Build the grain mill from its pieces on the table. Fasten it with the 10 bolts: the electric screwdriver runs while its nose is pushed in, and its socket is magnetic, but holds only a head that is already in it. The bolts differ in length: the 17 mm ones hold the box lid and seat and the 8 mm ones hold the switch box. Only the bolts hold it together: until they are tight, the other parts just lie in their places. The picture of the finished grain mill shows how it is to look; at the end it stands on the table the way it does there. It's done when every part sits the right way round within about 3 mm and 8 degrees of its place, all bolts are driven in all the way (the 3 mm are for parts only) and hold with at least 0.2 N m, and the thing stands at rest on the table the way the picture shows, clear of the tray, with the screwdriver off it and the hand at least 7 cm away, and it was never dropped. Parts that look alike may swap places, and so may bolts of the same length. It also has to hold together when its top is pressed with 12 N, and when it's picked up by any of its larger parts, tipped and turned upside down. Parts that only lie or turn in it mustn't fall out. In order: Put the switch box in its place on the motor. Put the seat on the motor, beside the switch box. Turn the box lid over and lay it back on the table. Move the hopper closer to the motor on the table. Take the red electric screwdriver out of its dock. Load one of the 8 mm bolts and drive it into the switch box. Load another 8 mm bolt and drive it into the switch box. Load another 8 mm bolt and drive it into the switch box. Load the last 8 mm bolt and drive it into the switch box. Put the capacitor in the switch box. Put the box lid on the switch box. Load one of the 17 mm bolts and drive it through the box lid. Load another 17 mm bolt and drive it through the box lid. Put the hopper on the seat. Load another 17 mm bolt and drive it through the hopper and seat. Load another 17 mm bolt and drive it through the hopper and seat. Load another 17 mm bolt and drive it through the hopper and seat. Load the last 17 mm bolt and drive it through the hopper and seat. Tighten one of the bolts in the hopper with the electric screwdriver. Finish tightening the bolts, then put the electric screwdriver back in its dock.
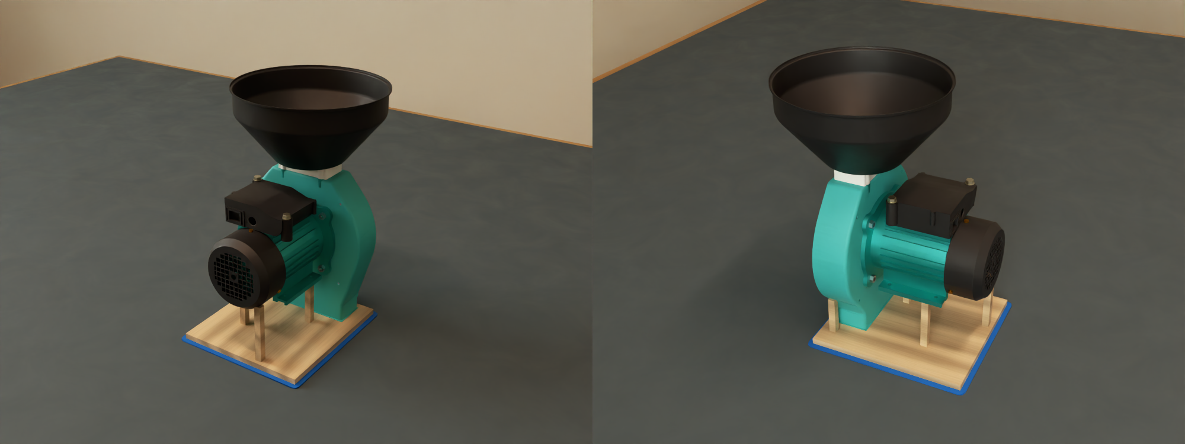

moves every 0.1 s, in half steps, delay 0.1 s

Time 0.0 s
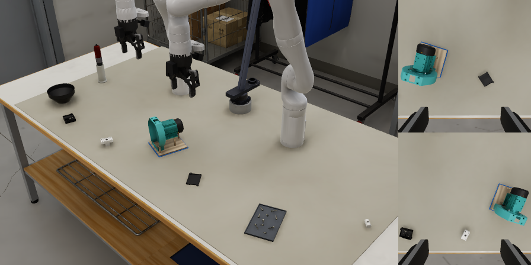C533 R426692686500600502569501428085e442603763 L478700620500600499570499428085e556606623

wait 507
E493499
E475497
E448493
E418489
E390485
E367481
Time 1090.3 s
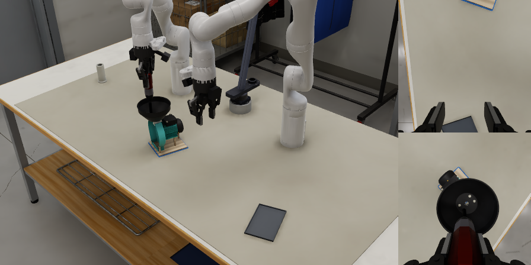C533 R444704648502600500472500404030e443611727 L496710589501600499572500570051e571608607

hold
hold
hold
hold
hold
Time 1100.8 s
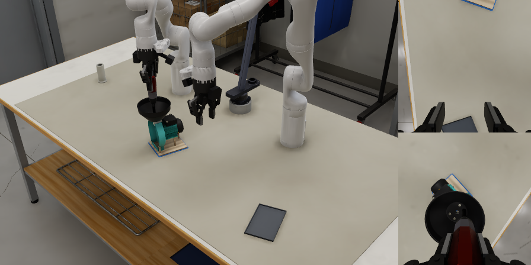C533 R448703640503600500472500404030e444614719 L496710589501600499572500570051e571608607

R500514500
hold
hold
hold
hold
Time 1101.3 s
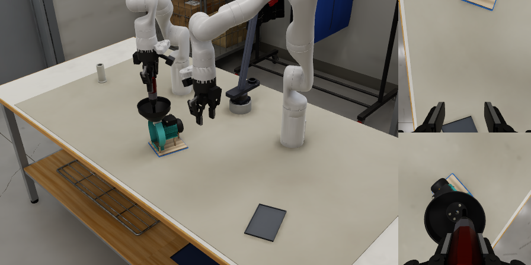C533 R448704639502600500473501404030e444614718 L496710589501600499572500570051e571608607

R499510501
hold
hold
hold
hold
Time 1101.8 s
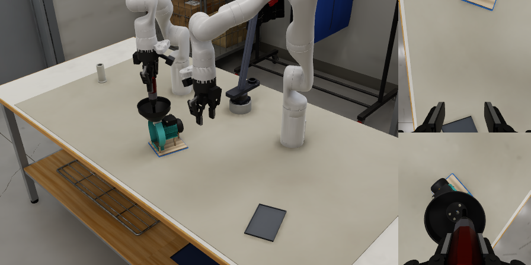C533 R448704640503600500473500404030e444614719 L496710589501600499572500570051e571608607

hold
hold
hold
hold
hold
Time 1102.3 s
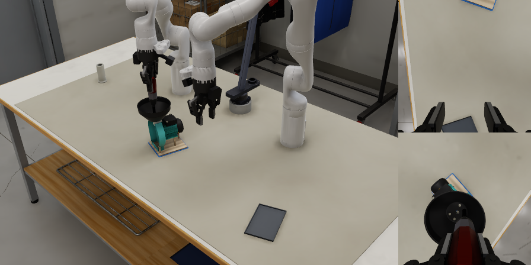C533 R448704640503600500473500404030e444614719 L496710589501600499572500570051e571608607

hold
hold
hold
hold
hold
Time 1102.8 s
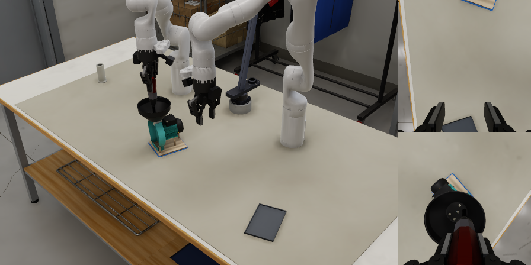C533 R448704640503600500473500404030e444614719 L496710589501600499572500570051e571608607

hold
hold
hold
hold
R500510500
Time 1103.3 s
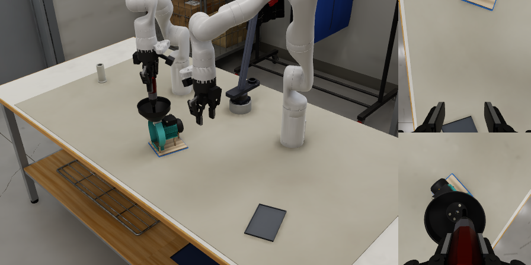C533 R448704640503600500472500404030e444614719 L496710589501600499572500570051e571608607

hold
hold
hold
hold
hold
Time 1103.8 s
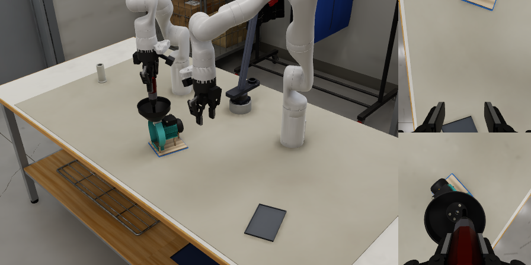C533 R448704640502600500472500404030e444614719 L496710589501600499572500570051e571608607

hold
R499506499
R499504499
R500498500
R499492501
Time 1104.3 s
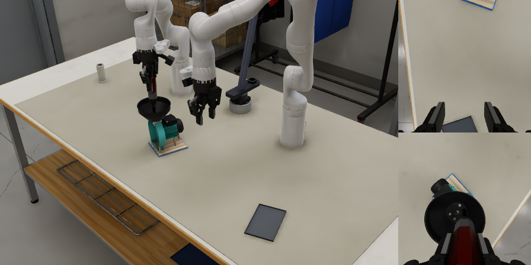C533 R448703639503600500472501404030e444615718 L496710589501600499572500570051e571608607

R499486504
R494480509
R492476517
R488484521
R488494527
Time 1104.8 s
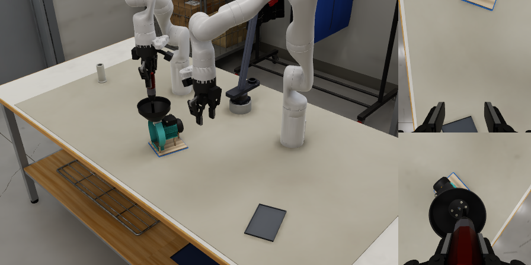C533 R447700642502600499472500404030e444613721 L496710589501600499572500570051e571608607

R488500527
R489504523
R490508516
R496512510
R499512504
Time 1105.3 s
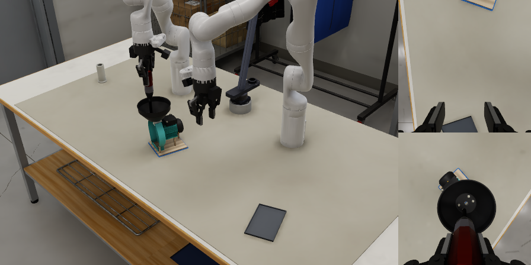C533 R444701647503600499472500404030e444611726 L496710589501600499572500570051e571608607

R500512503
R499512501
R500514500
R500514500
R500514500
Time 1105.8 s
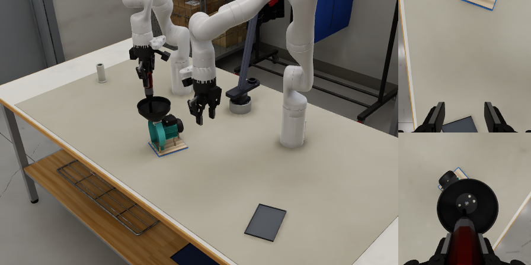C533 R444703648502600499472500404030e443610727 L496710589501600499572500570051e571608607

hold
R500512497
hold
hold
hold
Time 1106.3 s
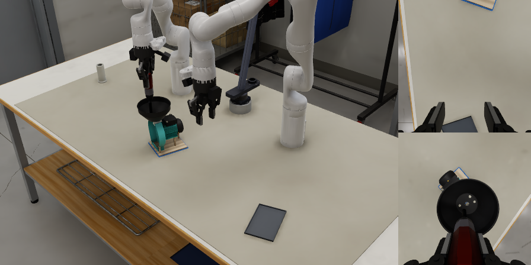C533 R444704648503600500473500404030e443611726 L496710589501600499572500570051e571608607

hold
hold
hold
hold
hold
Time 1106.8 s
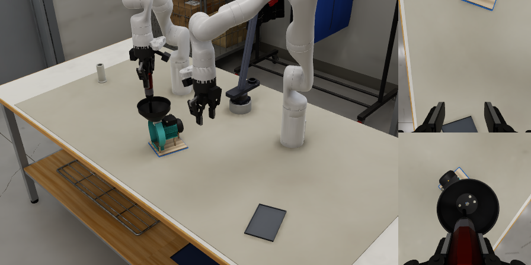C533 R444704648503600500474500404030e443611726 L496710589501600499572500570051e571608607

hold
hold
hold
hold
hold
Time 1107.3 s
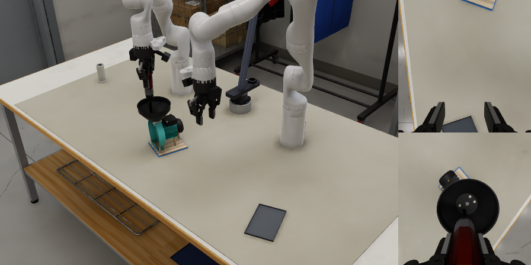C533 R444704648503600500474500404030e443611726 L496710589501600499572500570051e571608607

hold
hold
R500510500
hold
hold
